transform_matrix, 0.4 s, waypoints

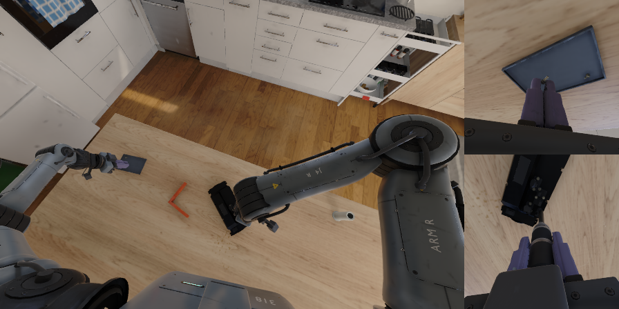R 247 -38 215, -1 -1 -100, 97 -25 -1, 30. L 374 632 59, 25 -22 -94, 68 74 0, 6. Base. Head 10 68. Camera 216 10 860, 37 7 -93, 18 -98 0
right matrix: 0.247 0.969 -0.013 0.247 0.969 -0.248 -0.008 -0.038 -0.011 -0.011 -1.000 0.215; gripper: 0.030
left matrix: -0.695 0.676 0.245 0.374 0.639 0.737 -0.221 0.632 -0.330 0.003 -0.944 0.059; gripper: 0.006
base: 0.000 0.000 0.000
head: 0.176 1.186

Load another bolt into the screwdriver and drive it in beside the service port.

right matrix: 0.247 0.969 -0.013 0.248 0.969 -0.248 -0.008 -0.038 -0.011 -0.011 -1.000 0.216; gripper: 0.001
left matrix: -0.687 0.684 0.245 0.374 0.643 0.729 -0.233 0.631 -0.338 -0.003 -0.941 0.064; gripper: 0.003
head: 0.179 1.186
